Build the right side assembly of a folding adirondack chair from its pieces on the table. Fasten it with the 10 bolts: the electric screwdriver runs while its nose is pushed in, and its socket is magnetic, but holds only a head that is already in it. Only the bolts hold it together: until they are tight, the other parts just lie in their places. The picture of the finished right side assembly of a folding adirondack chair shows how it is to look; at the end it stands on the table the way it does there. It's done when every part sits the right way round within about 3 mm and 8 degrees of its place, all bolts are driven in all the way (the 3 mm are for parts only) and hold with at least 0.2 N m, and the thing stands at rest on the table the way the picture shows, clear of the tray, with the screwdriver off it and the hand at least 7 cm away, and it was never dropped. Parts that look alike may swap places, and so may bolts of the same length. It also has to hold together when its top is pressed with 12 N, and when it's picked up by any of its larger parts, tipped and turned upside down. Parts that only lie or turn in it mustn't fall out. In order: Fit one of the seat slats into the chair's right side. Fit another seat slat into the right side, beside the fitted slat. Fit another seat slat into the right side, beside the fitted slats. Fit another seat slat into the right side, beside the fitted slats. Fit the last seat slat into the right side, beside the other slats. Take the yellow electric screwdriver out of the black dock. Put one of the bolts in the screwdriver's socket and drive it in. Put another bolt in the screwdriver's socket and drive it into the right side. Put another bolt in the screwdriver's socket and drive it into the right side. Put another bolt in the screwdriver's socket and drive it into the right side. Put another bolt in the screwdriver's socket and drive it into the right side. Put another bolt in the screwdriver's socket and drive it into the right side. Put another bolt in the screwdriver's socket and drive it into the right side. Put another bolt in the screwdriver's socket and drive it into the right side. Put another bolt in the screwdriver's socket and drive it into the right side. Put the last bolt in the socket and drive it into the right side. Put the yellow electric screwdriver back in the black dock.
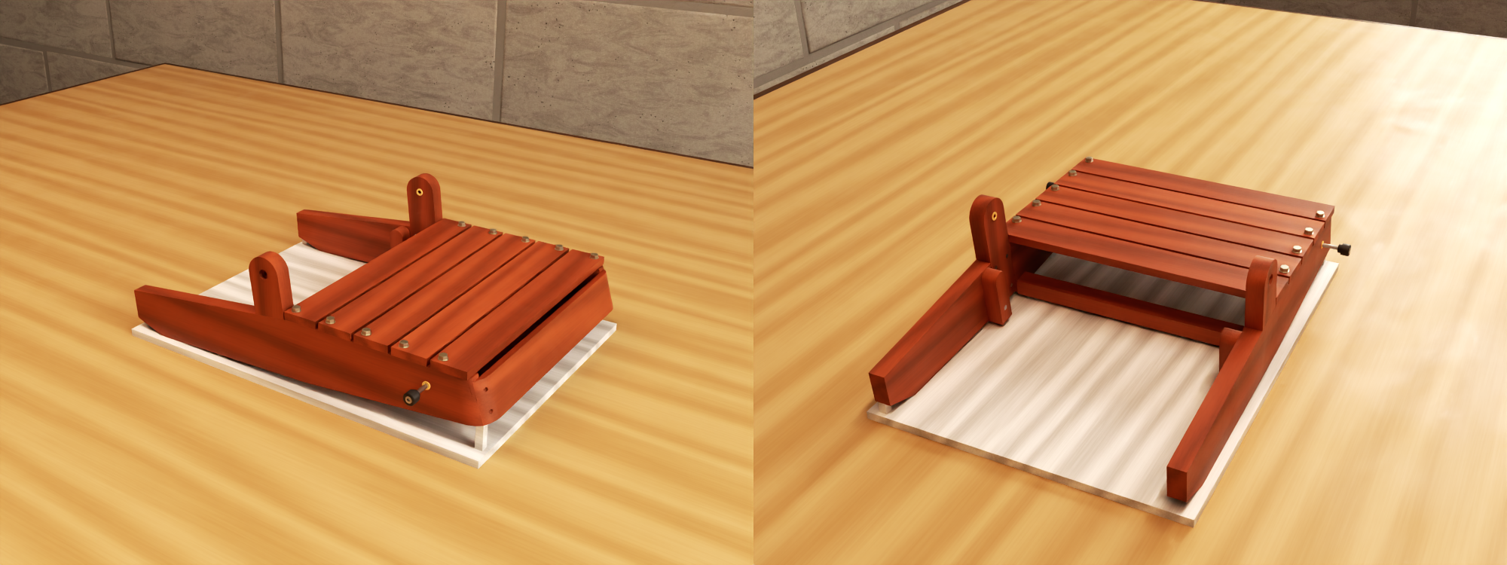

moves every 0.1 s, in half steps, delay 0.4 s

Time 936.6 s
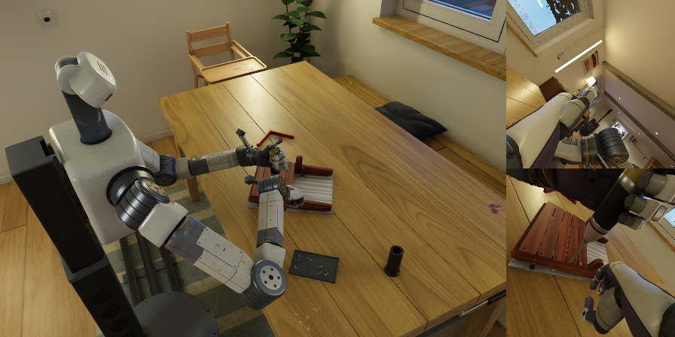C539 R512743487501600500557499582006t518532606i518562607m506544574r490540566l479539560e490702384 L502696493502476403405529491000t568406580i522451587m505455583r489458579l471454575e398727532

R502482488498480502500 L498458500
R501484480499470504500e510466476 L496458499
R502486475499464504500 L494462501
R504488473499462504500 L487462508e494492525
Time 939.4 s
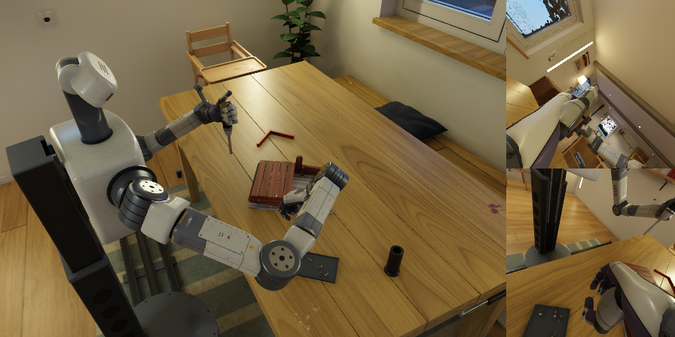C539 R515727457493598484415503553006t518532606i518562607m506544574r490540566l479539560e500686386 L461664521494475403404528499000t568406580i522451587m505456582r489458579l471454575e368720558

R501498492498488502500e507484505
hold
hold
hold
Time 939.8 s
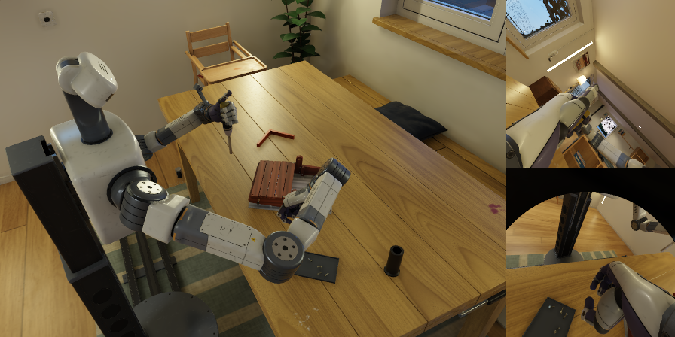C539 R516725452494598481405500531006t518532606i518562607m506544574r490540566l479539560e502681388 L461664521494475403404528499000t568406580i522451587m505456582r489458579l471454575e368720559

R500500500
hold
hold
L498498500 B499499502
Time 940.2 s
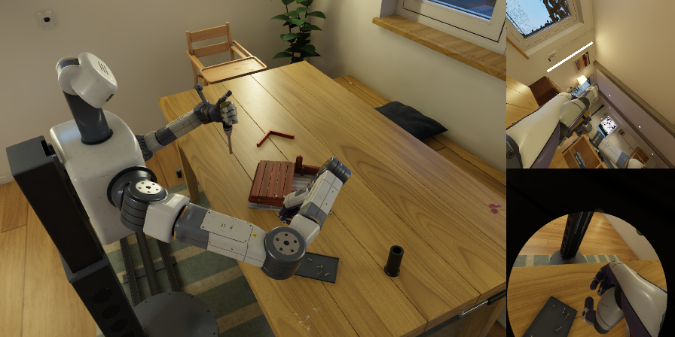C539 R516725451494598480403500526006t518532606i518562607m506544574r490540566l479539560e503679389 L461664521494476403404528499000t568406580i522451587m505456582r489458579l471454575e368720559

B498492508
R498498498 L498498498 B497481518
B495470530
B492459540
B488450549
B485444556
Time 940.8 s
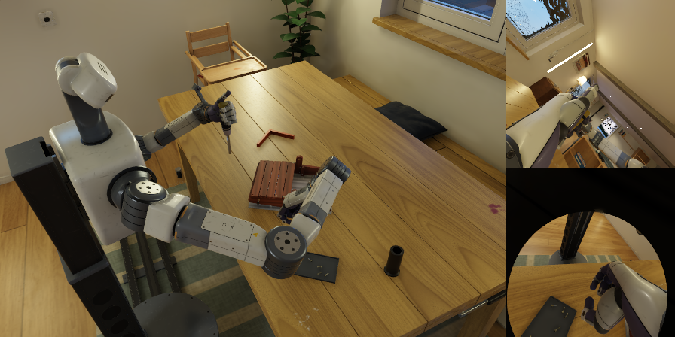C539 R516725452495598480403500524006t518532606i518562607m506544574r490540566l479539560e504679389 L460663521496475403404529497000t568406580i522451587m505456582r489458579l471454575e367720558

B482439561
B478436564
B475437565
R500500498 B472439564
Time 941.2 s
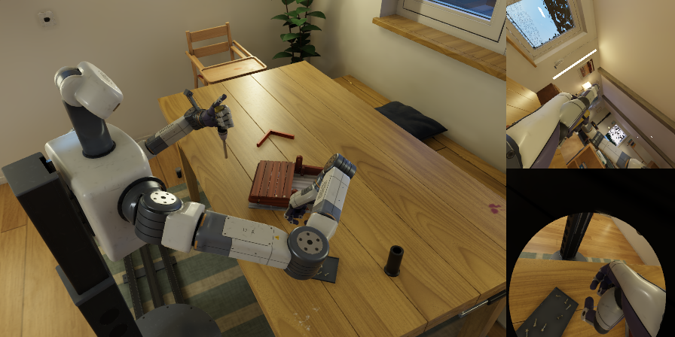C539 R522725451497598480401500512006t518532606i518562607m506544574r490540566l479539560e516679388 L458664513508476403405528485000t568406580i522451587m505456582r489458579l471454575e361720541

B470443562
B471449556
B473457549
B476466541
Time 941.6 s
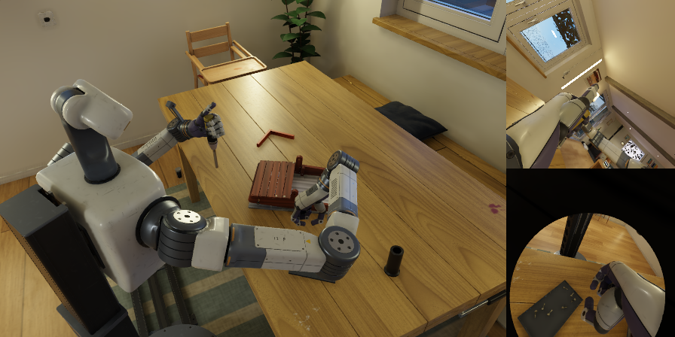C539 R527725450501598479400499494006t518532606i518562607m506544574r490540566l479539560e533679388 L453664499526476406410528468000t568406580i522451587m505456582r489458579l471454575e352720510

B482476531
B488485520
B494493509
hold
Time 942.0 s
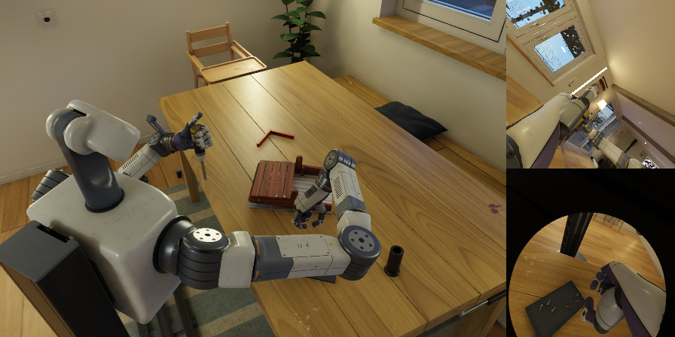C539 R527725448504598480402499478006t518532606i518562607m506544574r490540566l479539560e544679387 L446663485540476412416528454000t568406580i522451587m505456582r489458579l471454575e346720478

hold
hold
hold
hold
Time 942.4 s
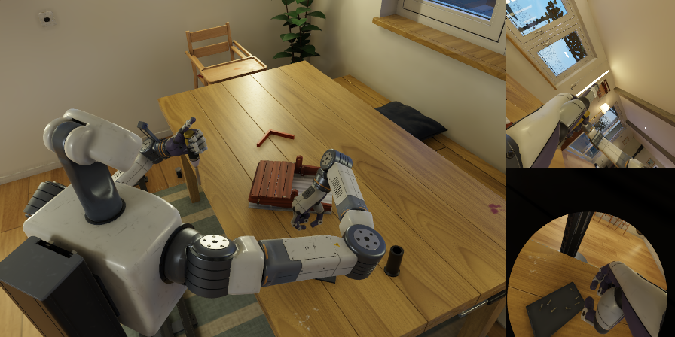C539 R526725448505598480404500473006t518532606i518562607m506544574r490540566l479539560e547679388 L443663480544476414418528450000t568406580i522451587m505456582r489458579l471454575e343720465

hold
hold
hold
hold
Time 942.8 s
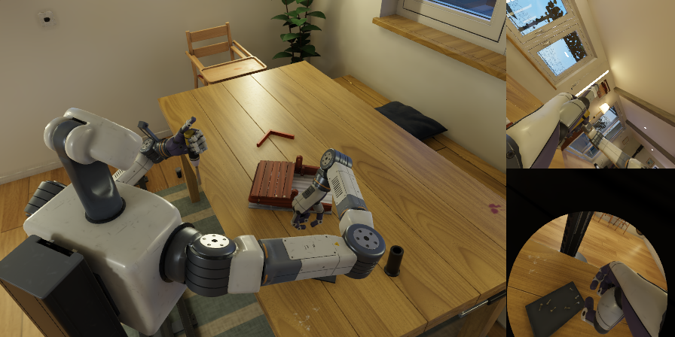C539 R526725448505598480404500473006t518532606i518562607m506544574r490540566l479539560e547679388 L443664480544475414418528450000t568406580i522451587m505456582r489458579l471454575e344720466

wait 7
Rt500497500i499503500
R500506500t499491500i498510500 L505498495
R500518500t499491500 L514498489
R500540498t499493501 L532496476502504500500
R501560496i500502500 L552492461500506500500
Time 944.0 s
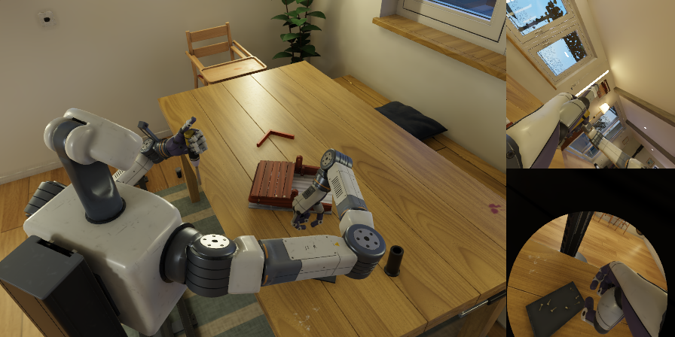C539 R526725448505598480404500473006t518532606i518562607m506544574r490540566l479539560e547679388 L444664480544476414418528450000t568406580i522451587m505456582r489458579l471454575e344720465

R501574496 L572488447500506500500
R503580495 L585488439502506502500
R501566496500502500500 L593490436502508502500e570500517
R504546497 L596490433502508502500
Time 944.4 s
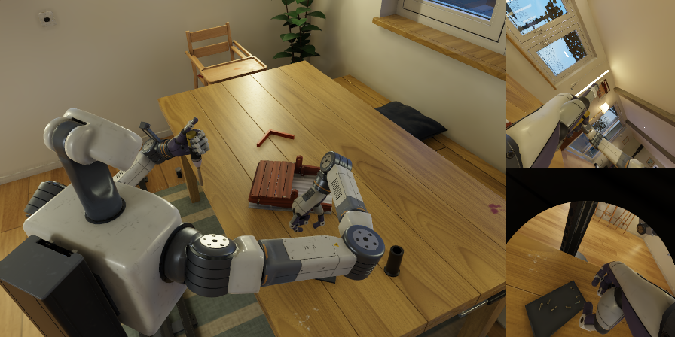C539 R526729448505598480404500473020t517523606i517572607m506544574r490540566l479539560e547680388 L446663478543476413418529451000t568406580i522451587m505456582r489458579l471454575e346720466

R502522500 L596492433500508500500
R500508498 L594490433500508500500e582494506
L596490433500508502500
L596488433502508502500
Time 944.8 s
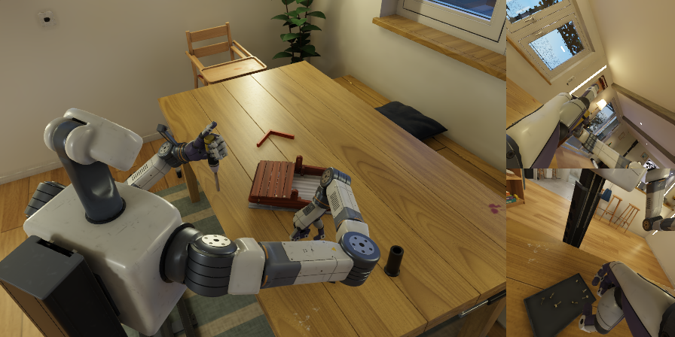C539 R527743447505598480404499474021t516522607i517572607m506544574r490540566l479539560e545686388 L462661467539476411415528455000t568406580i522451587m505456582r489458579l471454575e358721468

R500500500 L587488439502506502500
L575488449502504500500e568484497
L553490463502504500500
L532494476
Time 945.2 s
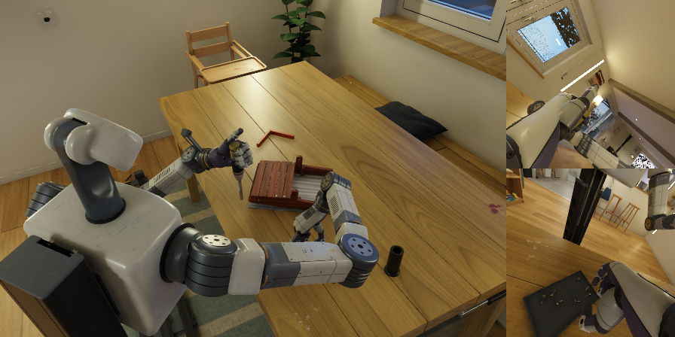C539 R527746447505598480403499474021t516522607i517572607m506544574r490540566l479539560e544687388 L481660454533475409413528461000t568406580i522451587m505456582r489458579l471454575e375720469

L516496489
hold
hold
hold
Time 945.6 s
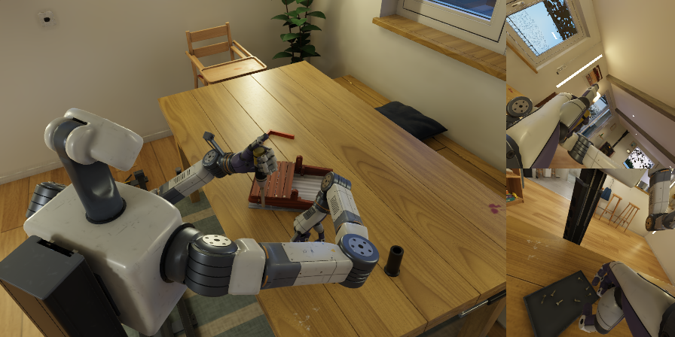C539 R527746447505598480403499474021t516522607i517572607m506544574r490540566l479539560e544687388 L496658443528475407411529465000t568406580i522451587m505456582r489458579l471454575e390718468

hold
hold
hold
hold
hold
